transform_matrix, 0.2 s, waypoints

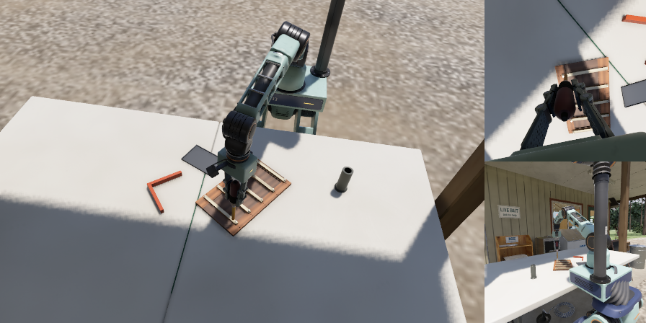R 666 -124 165, 3 -1 -100, -49 -87 0, 30. Base. Camera 1290 -49 1035, -66 -6 -75, -15 99 5
matrix: 0.871 -0.491 0.026 0.666 -0.491 -0.871 -0.011 -0.124 0.028 -0.003 -1.000 0.165; gripper: 0.030
base: 0.000 0.000 0.000

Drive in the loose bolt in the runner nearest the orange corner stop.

matrix: 0.871 -0.490 0.025 0.667 -0.490 -0.871 -0.008 -0.123 0.026 -0.005 -1.000 0.163; gripper: 0.001
